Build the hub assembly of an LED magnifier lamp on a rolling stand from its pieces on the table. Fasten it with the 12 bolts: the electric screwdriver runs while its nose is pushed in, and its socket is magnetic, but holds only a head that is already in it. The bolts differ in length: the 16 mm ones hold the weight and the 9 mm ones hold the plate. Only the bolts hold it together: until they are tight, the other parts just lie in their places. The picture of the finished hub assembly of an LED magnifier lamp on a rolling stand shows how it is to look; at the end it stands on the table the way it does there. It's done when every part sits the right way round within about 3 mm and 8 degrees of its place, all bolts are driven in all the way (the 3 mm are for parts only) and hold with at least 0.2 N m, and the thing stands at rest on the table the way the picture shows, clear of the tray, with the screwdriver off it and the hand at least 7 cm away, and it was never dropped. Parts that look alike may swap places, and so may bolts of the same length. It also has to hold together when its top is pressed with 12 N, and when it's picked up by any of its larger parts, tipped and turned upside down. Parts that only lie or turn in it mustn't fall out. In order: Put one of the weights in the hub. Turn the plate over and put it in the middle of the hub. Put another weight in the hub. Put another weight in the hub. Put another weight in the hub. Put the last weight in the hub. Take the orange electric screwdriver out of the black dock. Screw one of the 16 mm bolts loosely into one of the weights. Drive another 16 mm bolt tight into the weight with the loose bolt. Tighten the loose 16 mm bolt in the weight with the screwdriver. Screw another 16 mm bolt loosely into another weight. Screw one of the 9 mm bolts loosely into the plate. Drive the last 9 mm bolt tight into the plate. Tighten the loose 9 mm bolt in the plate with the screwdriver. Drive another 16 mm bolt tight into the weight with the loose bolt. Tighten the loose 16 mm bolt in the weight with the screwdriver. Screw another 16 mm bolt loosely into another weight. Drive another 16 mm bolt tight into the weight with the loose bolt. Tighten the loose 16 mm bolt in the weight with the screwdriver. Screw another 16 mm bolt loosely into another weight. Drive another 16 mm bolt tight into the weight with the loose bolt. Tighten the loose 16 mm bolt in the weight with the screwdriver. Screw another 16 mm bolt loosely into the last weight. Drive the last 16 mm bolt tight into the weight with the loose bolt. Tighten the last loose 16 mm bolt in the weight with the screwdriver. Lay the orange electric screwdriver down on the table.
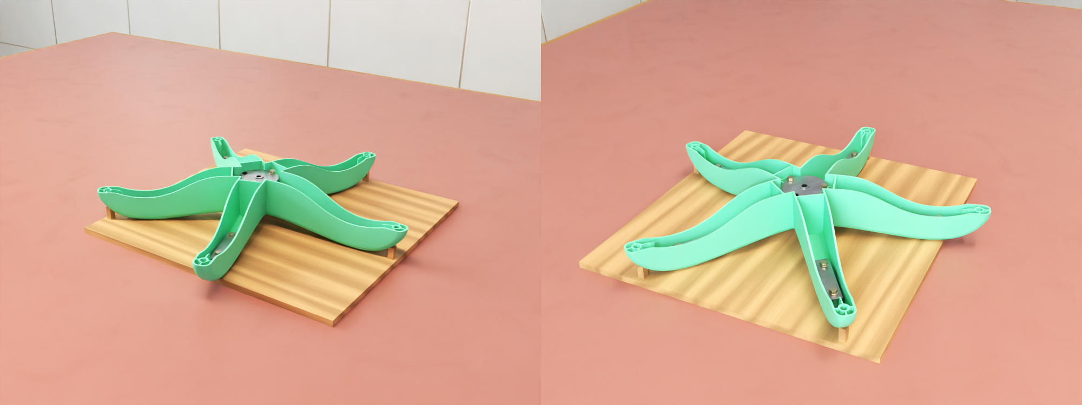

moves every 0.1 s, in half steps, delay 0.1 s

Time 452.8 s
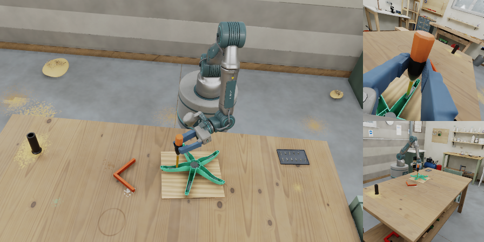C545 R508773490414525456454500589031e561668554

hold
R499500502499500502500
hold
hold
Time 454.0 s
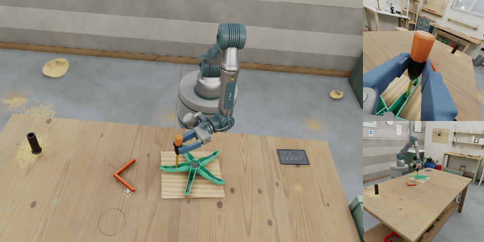C545 R508774491414525456454500589031e561669552

R499502502
hold
R499502502
hold
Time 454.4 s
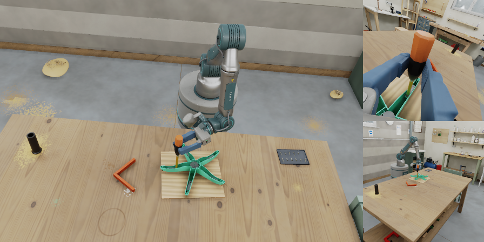C545 R508775491414525456454500589031e561670552

hold
R499498502
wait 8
R502496501
R504496502
R505496503
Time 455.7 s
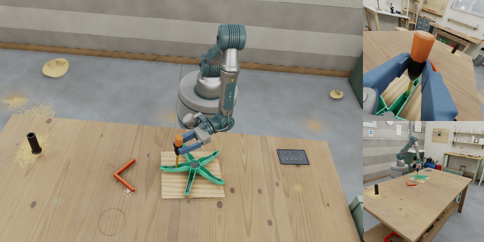C545 R508775491414525456454500589031e561670552

R505496503
R505496503
hold
R500498500
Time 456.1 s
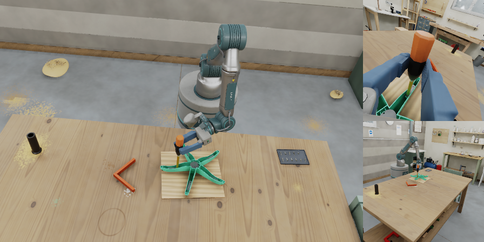C545 R509775491414525456454500589031e561670552

R497498501
R497498501
hold
hold
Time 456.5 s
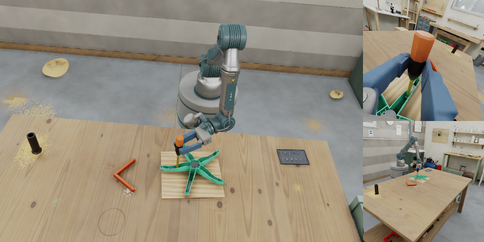C545 R509775491414525456454500589031e561670552

R499498502
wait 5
R498498504
R496498504
hold
hold
hold
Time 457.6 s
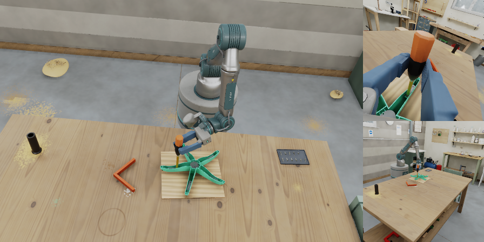C545 R508775491414525456454501589031e561670552

R501498503
hold
hold
hold
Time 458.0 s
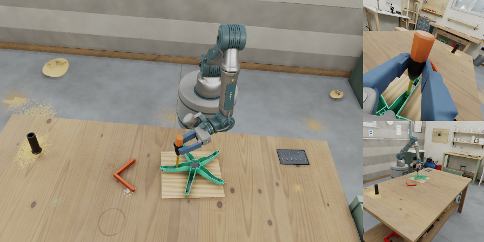C545 R508775491414525456454501589031e561670552

R499498502
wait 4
R499500502
hold
R499502502
R499504502
hold
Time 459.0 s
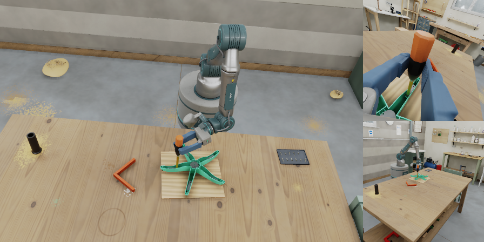C545 R508775491414525456454501589031e561670551

R499504502
hold
hold
hold
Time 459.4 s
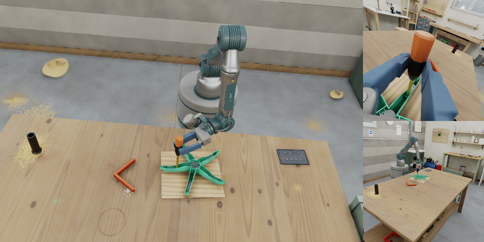C545 R509776491414524456454501589031e561671551

hold
hold
hold
hold
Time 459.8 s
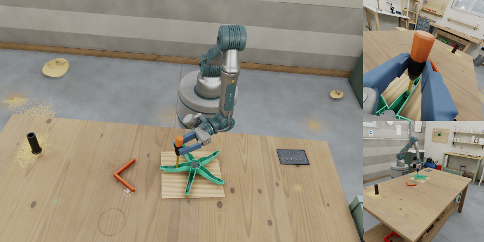C545 R509776491414525456454501589031e561671551

hold
hold
R499502502
hold
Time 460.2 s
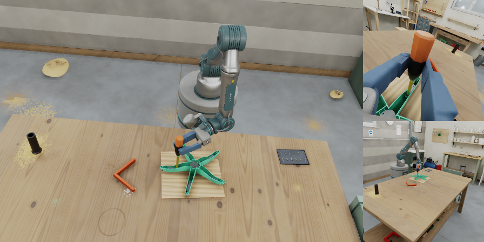C545 R509776491414525456454501589031e561671551

hold
hold
R499502502
hold
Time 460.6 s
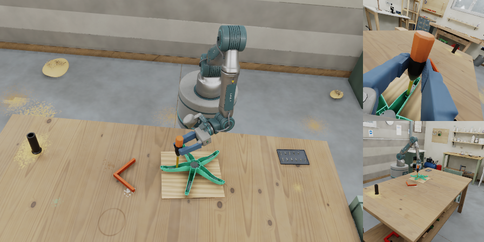C545 R509776491414525456454501589031e561671551

hold
hold
R499502502
hold
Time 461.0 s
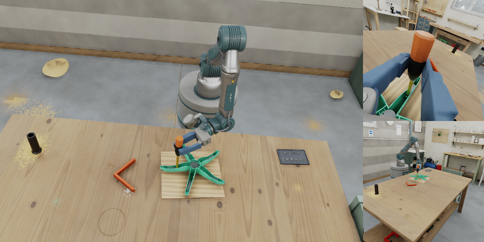C545 R509776491414525456454501589031e561671551

hold
R499502502
hold
hold
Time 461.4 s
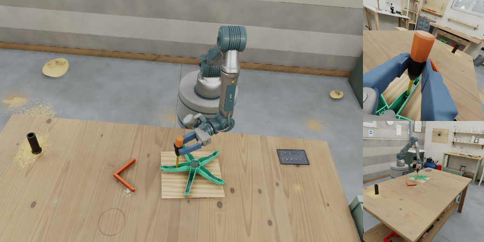C545 R509777491414524456454501589031e561671550

hold
hold
hold
hold
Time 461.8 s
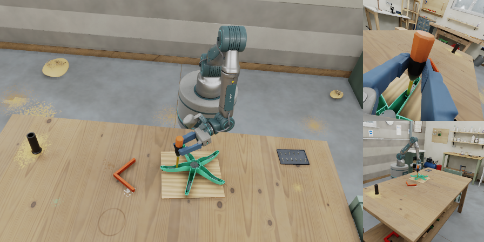C545 R509777491414524456454500589031e561671550

hold
hold
hold
hold
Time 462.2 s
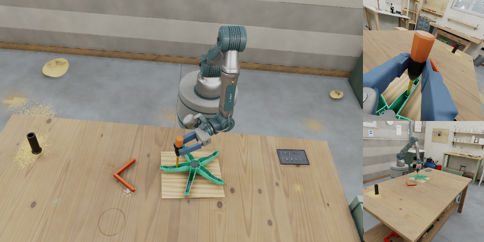C545 R509777491414525456454500589031e561671550

hold
hold
hold
hold
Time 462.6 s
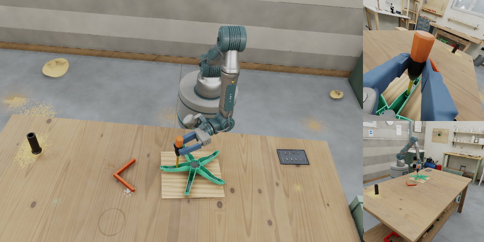C545 R509777491414525456454500589031e561671550

hold
hold
hold
hold
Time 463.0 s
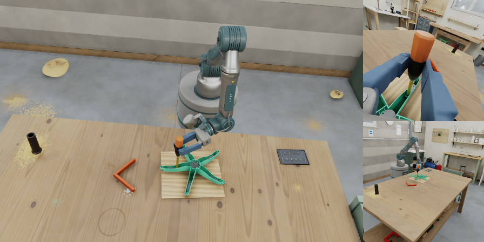C545 R509777491414525456454500589031e561671550

R501498503
R509496505499500506500
R521496504498500517500
R531498505500500527500
R537500504499500531500
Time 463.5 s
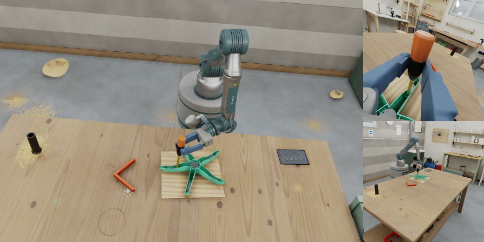C545 R511776491412517455454498589031e564673548

R536502505498500531500
R534502503499500531500
R528502504499500524500
R523504505500500521500
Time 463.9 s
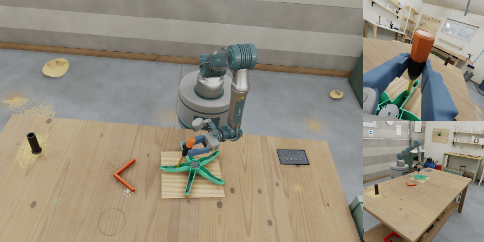C545 R518777492411499455456490589031e572684539

R514502503500500514500
R505496503
R501486502
R501478504
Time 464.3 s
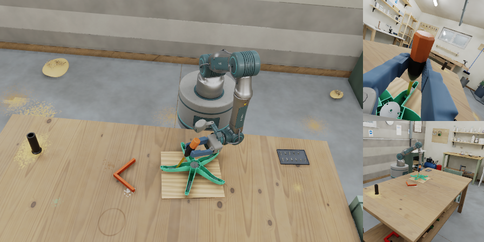C545 R522777492411490455457486589031e576690535

R504472502
R506470501
R503478501
hold
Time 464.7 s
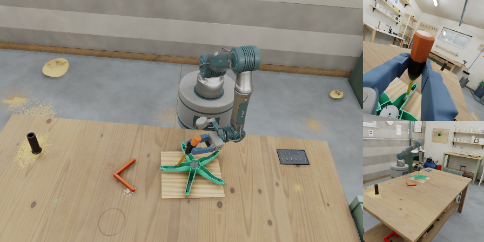C545 R523772492411490455457486589031e576686538

hold
hold
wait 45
R499492503497500499500
R503478508495502496500
